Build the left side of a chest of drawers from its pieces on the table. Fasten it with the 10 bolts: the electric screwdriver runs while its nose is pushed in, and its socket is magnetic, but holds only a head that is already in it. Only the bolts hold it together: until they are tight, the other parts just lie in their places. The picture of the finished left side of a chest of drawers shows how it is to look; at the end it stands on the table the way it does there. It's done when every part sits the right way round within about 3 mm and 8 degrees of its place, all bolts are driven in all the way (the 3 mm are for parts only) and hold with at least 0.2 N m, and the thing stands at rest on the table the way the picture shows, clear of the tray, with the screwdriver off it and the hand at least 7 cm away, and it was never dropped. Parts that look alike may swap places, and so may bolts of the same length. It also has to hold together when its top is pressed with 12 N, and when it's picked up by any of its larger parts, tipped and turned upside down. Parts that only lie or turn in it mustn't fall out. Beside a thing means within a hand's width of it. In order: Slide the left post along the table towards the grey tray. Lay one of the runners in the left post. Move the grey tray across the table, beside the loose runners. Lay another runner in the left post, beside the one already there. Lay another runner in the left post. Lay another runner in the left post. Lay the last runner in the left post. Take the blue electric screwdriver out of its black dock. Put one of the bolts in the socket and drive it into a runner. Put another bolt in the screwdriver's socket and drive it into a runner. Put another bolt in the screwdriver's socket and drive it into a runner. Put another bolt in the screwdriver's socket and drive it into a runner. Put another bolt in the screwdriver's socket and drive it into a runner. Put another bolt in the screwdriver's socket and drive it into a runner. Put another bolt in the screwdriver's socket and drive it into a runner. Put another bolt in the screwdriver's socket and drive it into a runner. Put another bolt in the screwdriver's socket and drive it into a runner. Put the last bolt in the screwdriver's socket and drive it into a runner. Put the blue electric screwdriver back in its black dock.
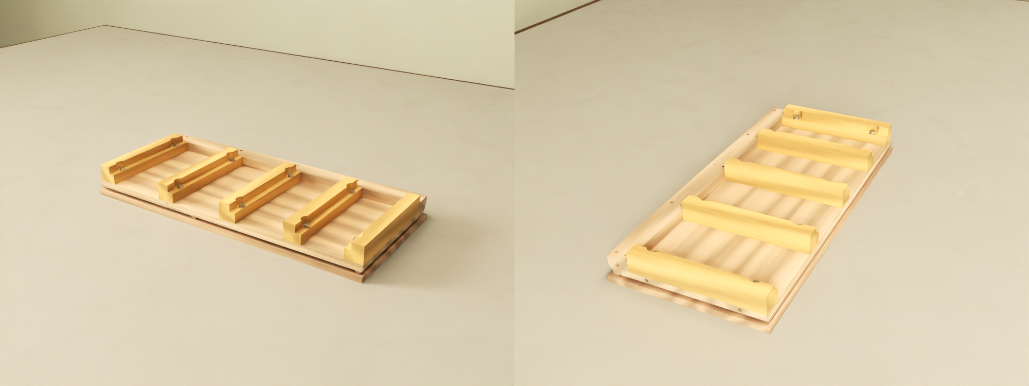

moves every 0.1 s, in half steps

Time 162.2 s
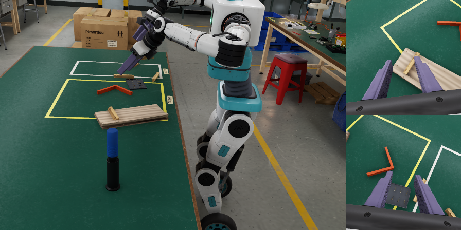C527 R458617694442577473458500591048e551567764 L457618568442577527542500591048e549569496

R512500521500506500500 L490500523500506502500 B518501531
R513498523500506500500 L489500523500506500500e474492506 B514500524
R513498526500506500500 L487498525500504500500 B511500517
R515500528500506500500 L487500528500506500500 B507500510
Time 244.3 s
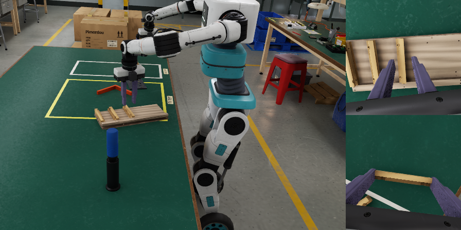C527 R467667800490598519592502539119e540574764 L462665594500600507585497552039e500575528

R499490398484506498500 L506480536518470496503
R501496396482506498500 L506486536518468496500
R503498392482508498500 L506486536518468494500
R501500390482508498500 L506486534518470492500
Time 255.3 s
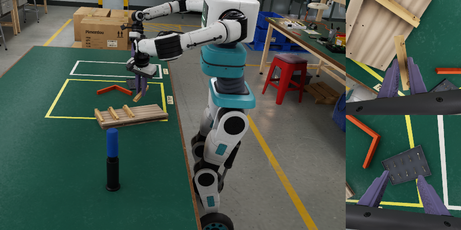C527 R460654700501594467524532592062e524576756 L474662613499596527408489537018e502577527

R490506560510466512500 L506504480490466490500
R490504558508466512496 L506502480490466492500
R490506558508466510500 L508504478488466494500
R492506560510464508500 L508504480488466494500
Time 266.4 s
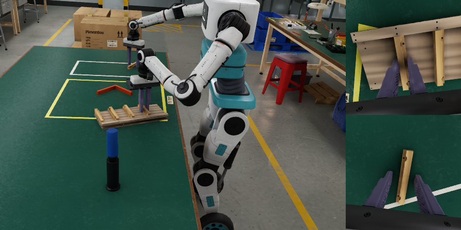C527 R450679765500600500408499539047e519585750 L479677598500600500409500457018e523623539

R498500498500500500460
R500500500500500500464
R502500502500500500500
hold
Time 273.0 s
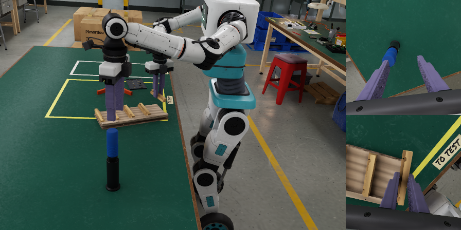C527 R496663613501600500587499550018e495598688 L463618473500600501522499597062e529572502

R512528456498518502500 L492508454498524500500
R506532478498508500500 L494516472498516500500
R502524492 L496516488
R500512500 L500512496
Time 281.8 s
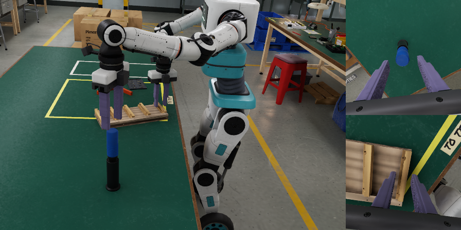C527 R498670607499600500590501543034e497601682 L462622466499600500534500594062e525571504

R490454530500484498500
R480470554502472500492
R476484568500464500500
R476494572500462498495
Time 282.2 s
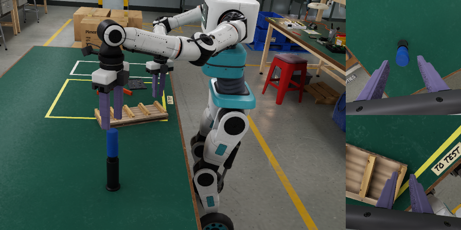C527 R494663620499600499579501562021e494597693 L462622466499600500534500594062e525571504

R476502572502464498500
R476504572502464500497
R478502574500462500500
R478502574500462500496
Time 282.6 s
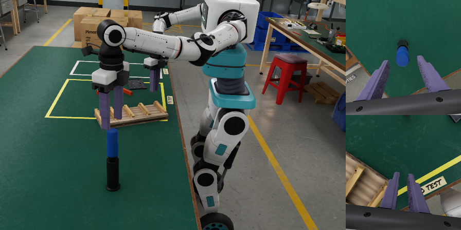C527 R489664636499600499558501582014e495593709 L462622466499600500534500594062e525571504

R476504574502464500500
R478504572502464498497
R478504572502462498500
R476504572500462500500
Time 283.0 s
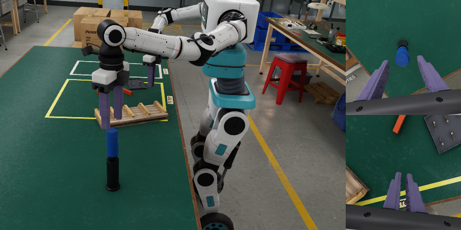C527 R484665652500600500532500595011e499589724 L462622466499600500534500594062e525571504

R476502572500464500500
R478500570500464500500
R476500570502462500500
R474502572502462500503
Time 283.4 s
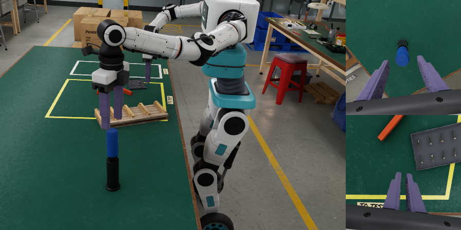C527 R478665668500600500504500600011e505585736 L462622466499600500534500594062e525571504

R474502574500464500500
R476504572500464500500e528478542
R480512564500466500496
R484520550500472500500
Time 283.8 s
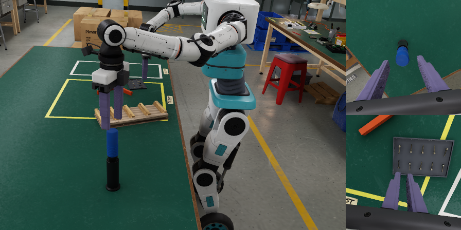C527 R473667683500600500478500598014e511581745 L462622466499600500534500594062e525571504

R492522530502484500500
R496520512502494500506
R498512500
R500506498
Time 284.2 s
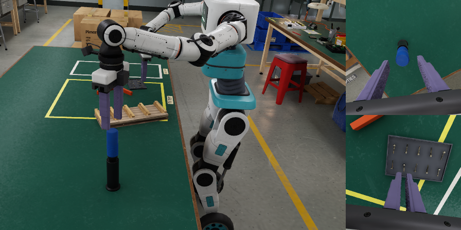C527 R472670686500600500473500596010e512583746 L462622466499600500534500594062e525571504

hold
hold
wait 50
L500504498
L500512496
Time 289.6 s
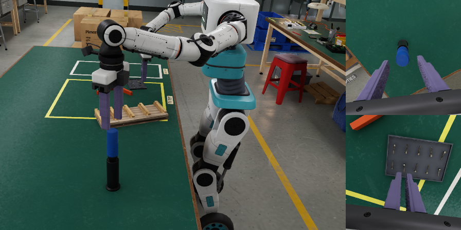C527 R473671686500600500473500596010e512583746 L462622466499600500534500594062e525571504

R500502500 L502524496
R498506500 L502538496
R494516498 L502548498
R490526498 L500556498
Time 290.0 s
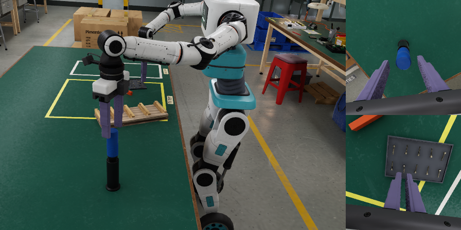C527 R472672686500600500473500596010e512583745 L463630465500600500534500594062e526574503

R492528500 L500558498
R496522500 L502558500
R498518498 L502554500
R498514498 L502548502
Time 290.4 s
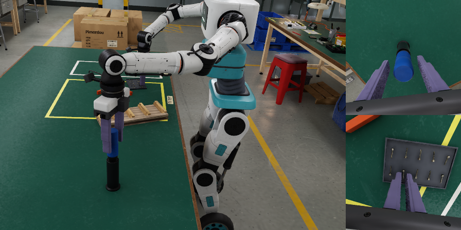C527 R471678686500600500473500596010e511586743 L463642465500600500534500594062e528579503

R500510500 L500538502
R500506500 L498524500
L500512500
L500504500
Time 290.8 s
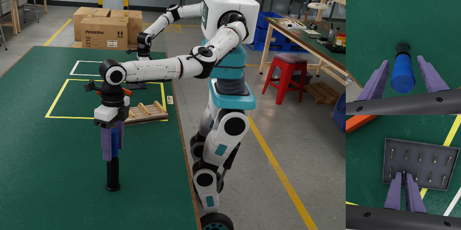C527 R471679685500600500473500596010e511587743 L463649465500600500534500594062e528581504

hold
R498502500500500500490 L500500500498500500460
L500500500498500500460
L500500500500500500460
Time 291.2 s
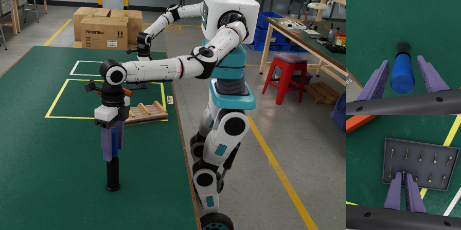C527 R471679685500600500473500596010e511587743 L463649465499600499534501594056e529581503

L500500500500500500460
L500500502500500500465
hold
hold
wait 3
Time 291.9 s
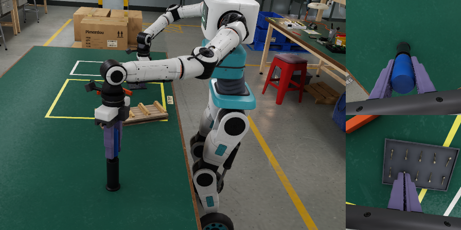C527 R470679685500600500473500596002e511587743 L463649465499600499534501594035e529581503

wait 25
R502498500 L500496500
R502490500 L498486500
R500474498498498500500 L498468502
R498458490494494502500 L500440500
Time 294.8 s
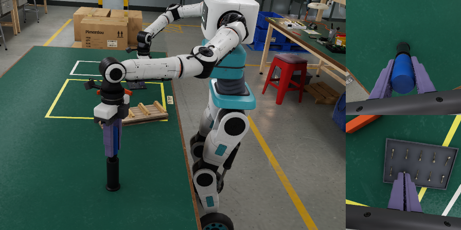C527 R471676685500600500473500596002e511585744 L463646465500600500534501594035e528580503

R494454480490488504500 L502422500
R492464468484480506500 L502416502
R488476458478476506500 L502416500
R488484454476474508500 L502416500
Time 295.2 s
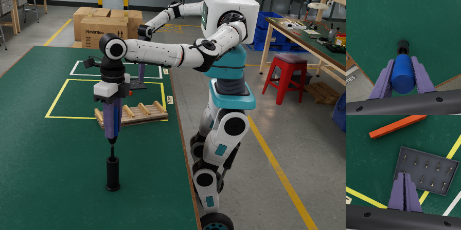C527 R469668679496599488460510591002e513583746 L463628465499600499534501594035e528574503

R486486454476472510500 L502428500
R488486454476472510500 L500450500
R488486454478474512500e506500504 L498472504
R488486454478474514500 L498488514502504500500
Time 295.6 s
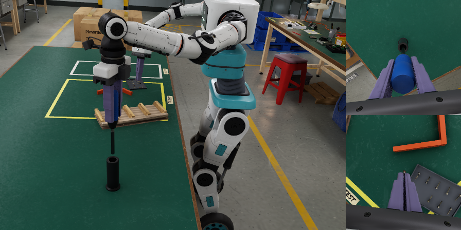C527 R466665668493595470441520578002e514584747 L463617466499600499534501594035e526569503

R488486454478474514500 L496496534504512500500
R488486454478476514500 L492500560506520500500
R488486454478476516500 L490498584508528500500
R486484454478476518500 L490494596510532500500
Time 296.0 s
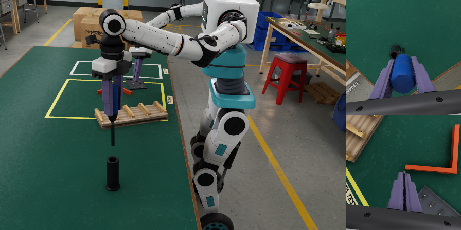C527 R463662658490588453424524561002e515586747 L462616478500600503548497588035e529571502

R486482454478478520500 L491492604512534500500
R486482456478478520500 L491492606512534502500e502504498
R486482456478478520500 L491492604512534502500e502494498
R486480456478478522500 L493492602512534502500
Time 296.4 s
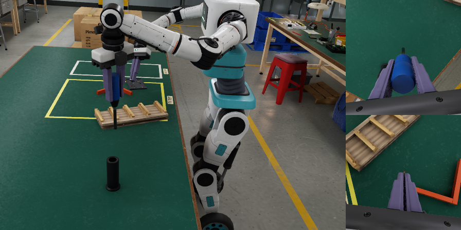C527 R459658648487577438412520543002e516591746 L460615501501599511569492572035e530572501

R488482456480480524500 L493492604512534502500e492496504
R488482458480482524500e502520490 L493492606512536504500
R490480458480482524500 L491492608512536506500
R490482460482482522500 L489494606512534506500
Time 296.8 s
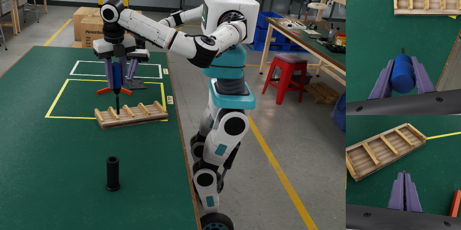C527 R456654639484564425404508527002e516595744 L458614524502598518586489550035e527572503

R490488466484486518500 L489494602512534504500
R492490478488492512500 L489494602512534506500
R498494488494496508500 L493494604512532508500
R500498496498498504500 L495490606512534508500
